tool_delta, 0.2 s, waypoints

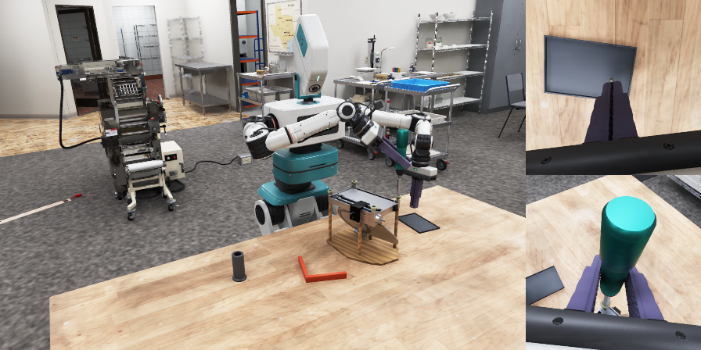R 448 440 1273, 73 64 -24, -31 0 -95, 31. L 578 706 1516, -8 100 -5, -57 0 82, 2. Base. Camera 768, -2 34 94, 100 5 0

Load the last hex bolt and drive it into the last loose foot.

R517489484499501499469 L532498471499528501498 B500500500
